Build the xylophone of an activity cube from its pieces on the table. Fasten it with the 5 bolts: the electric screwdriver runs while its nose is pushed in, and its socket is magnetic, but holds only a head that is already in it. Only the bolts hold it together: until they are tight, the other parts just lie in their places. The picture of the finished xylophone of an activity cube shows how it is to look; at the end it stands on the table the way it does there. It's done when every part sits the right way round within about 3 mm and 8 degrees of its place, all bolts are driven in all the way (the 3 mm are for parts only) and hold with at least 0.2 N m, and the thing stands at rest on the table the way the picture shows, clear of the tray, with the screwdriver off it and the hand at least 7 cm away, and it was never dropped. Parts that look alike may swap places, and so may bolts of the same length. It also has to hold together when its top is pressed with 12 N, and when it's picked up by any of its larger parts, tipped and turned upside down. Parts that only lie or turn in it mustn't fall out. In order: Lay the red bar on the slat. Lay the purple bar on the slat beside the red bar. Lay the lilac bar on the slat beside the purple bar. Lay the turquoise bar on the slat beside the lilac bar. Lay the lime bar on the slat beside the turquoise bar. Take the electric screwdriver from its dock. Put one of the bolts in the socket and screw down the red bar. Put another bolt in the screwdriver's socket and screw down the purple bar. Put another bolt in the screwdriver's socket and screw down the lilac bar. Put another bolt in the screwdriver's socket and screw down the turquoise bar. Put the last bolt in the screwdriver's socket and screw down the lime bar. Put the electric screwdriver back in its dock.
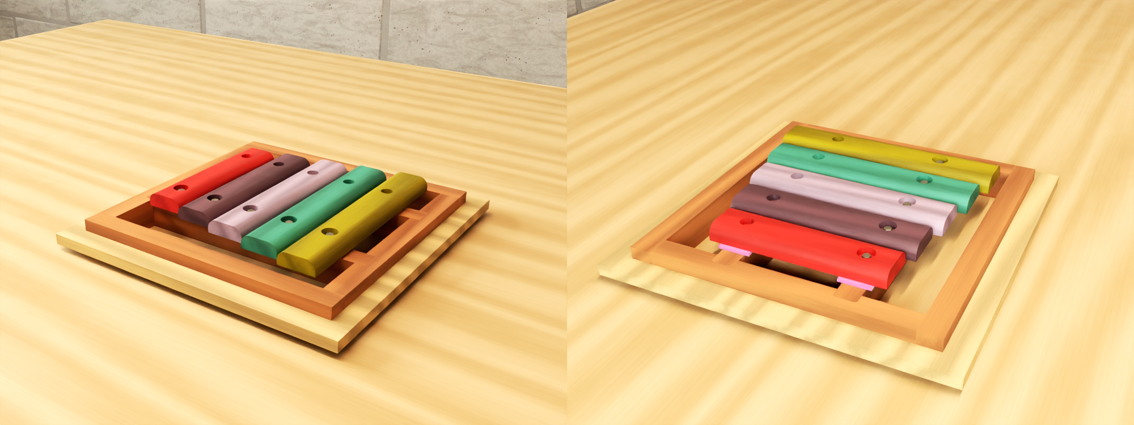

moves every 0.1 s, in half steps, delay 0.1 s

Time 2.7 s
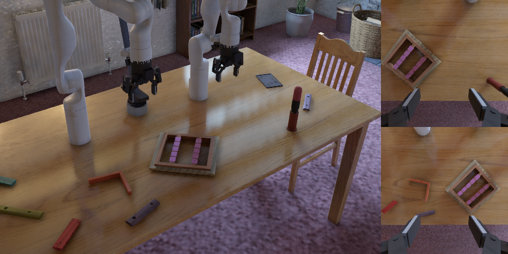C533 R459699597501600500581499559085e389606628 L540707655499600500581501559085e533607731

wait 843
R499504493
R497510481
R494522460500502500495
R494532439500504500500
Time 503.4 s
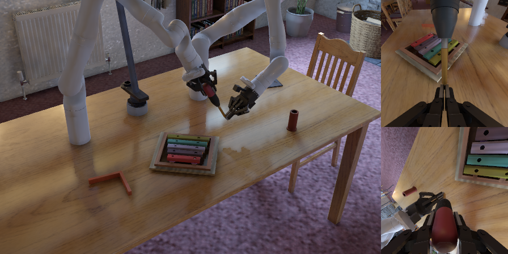C533 R523722651543587524410542511035e421612648 L544758664431561462453501588001e594642734

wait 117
L500502500500500500514
L500502500500500500508
L500500500
hold
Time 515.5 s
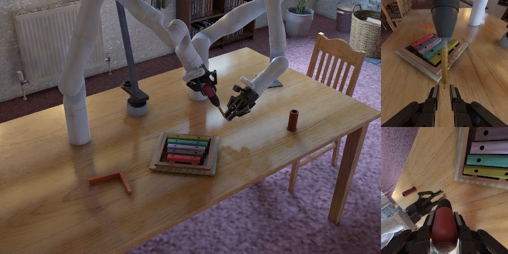C533 R523722651543587524410541511035e421612648 L544758664431561462453501588013e594642734

hold
R496490498
R488478495
R483468483498500501500
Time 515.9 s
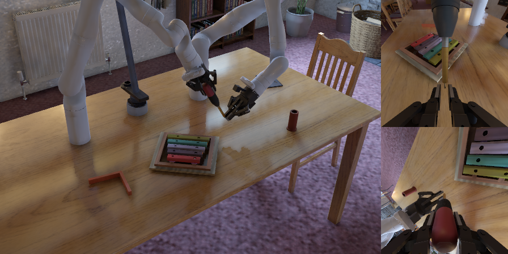C533 R522721651543587524410541511035e421612648 L544758664431561462453501588014e594642734

R478468469497500505500 L500500500500500500503
R477474459495500512500 L496500493
R480478451492500515500 L493500483500502500496
R483488448490498519500 L481500463500508500500
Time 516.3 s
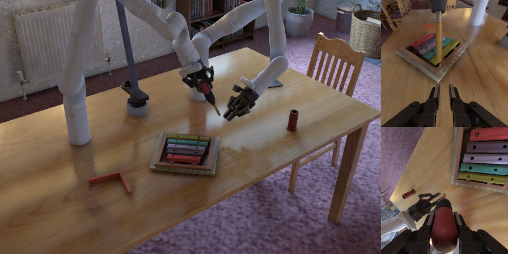C533 R518715644538590521407536510035e417610647 L544758663431561462453501588016e594642734

R483494448490500519500 L474500446500514500491
R483498448489500518500 L466504426502520499500
R485500449489500518500 L463508413500522497500e483526395
R486504448490500519500 L458512409500524500500
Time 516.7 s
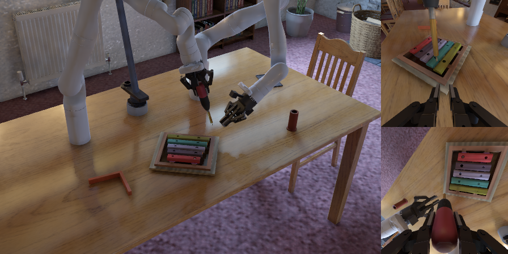C533 R513714632523596513403522507035e423613647 L537758647427562472465501594017e592646716

R488506450492500518500 L459520417500524500500
R488512450492500518500 L463528431500522500500
R488512450489500518500 L469532450498518501500
R489516454489500518500 L481534469498510501500
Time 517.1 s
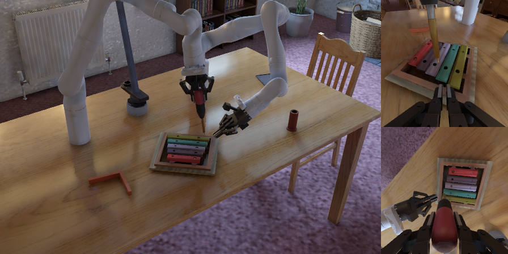C533 R511715622511599507401511506035e429615646 L530763633423562483480501598006e589654700

R491520460490500516500 L488530484
R492524467493500514500 L493524492499502498500
R494526476497500508500 L496518498
R498522486498500504500 L496512501
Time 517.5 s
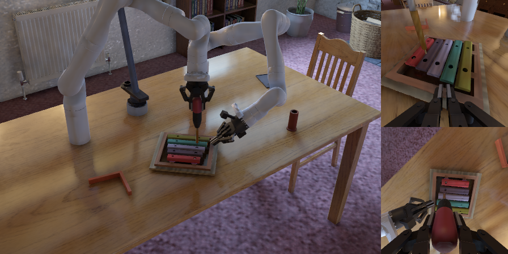C533 R509720614500600501400500505035e437620645 L528769630422561486484501599006e590661693

R499522493 L498508501
R500516497 L498506501
R500510500
R500504500
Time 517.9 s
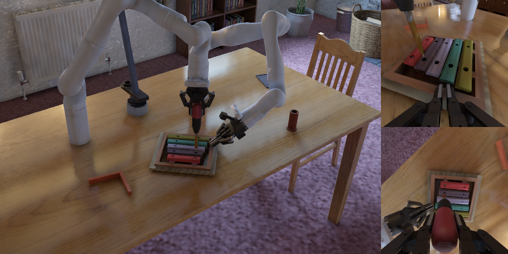C533 R509725612499600501400499505035e440622644 L527770630422561486484502599006e590662692

hold
hold
hold
hold
hold
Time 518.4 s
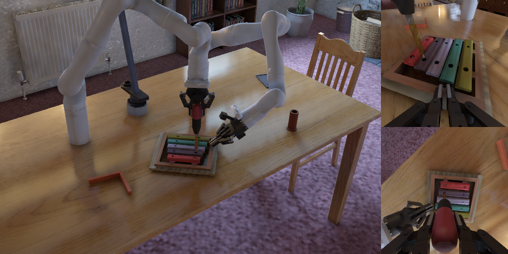C533 R509725612499600501400499505035e440622644 L527770630422561486484502599006e590662692

hold
hold
R500498500498500501500
hold
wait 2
